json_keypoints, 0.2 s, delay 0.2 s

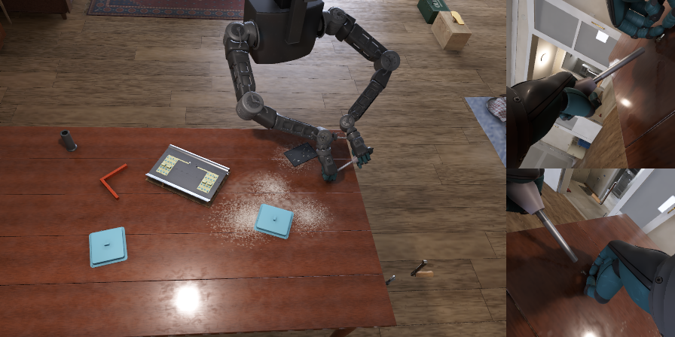R 599 27 -4, 0 0 -100, 100 7 0, 0, tips 17 37 106, 19 56 108, 6 43 74, -10 40 66. L 623 210 38, 60 32 -73, -80 34 -50, 0, tips 36 -63 103, 20 -35 72, 5 -34 71, -9 -31 65. Base. Camera 1379 -784 1419, -53 28 -80, 37 93 8
{"right": {"points": [598.7, 26.8, 116.2, 588.8, 26.3, -3.8, 608.8, 27.7, -3.8], "thumb": [17.3, 37.3, 106.0], "index": [18.6, 56.0, 107.9], "middle": [6.3, 43.0, 73.7], "ring": [-10.3, 40.4, 65.8]}, "left": {"points": [551.3, 172.3, 126.0, 615.3, 213.8, 32.8, 631.2, 207.1, 42.9], "thumb": [36.0, -62.7, 103.1], "index": [19.5, -34.7, 71.5], "middle": [5.2, -33.5, 70.9], "ring": [-9.0, -30.5, 65.2]}, "base": [0.0, 0.0, 0.000]}

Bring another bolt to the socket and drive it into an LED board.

{"right": {"points": [598.9, 27.1, 113.1, 588.8, 26.6, -6.9, 608.8, 28.0, -6.9], "thumb": [17.4, 41.3, 106.1], "index": [19.5, 51.6, 107.9], "middle": [6.3, 43.2, 73.7], "ring": [-10.3, 40.2, 65.3]}, "left": {"points": [551.3, 168.1, 120.8, 615.0, 209.3, 27.2, 630.9, 202.6, 37.2], "thumb": [34.8, -64.3, 101.9], "index": [21.5, -44.7, 58.5], "middle": [5.1, -46.5, 58.3], "ring": [-10.9, -42.6, 51.3]}, "base": [0.0, 0.2, 0.000]}
